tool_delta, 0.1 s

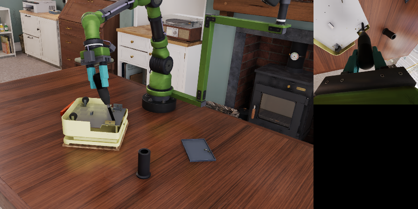R -183 364 992, 18 91 -36, 89 -31 -34, 37. Camera 1362, 2 40 92, 100 -5 0

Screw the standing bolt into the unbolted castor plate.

R500501501493500482490
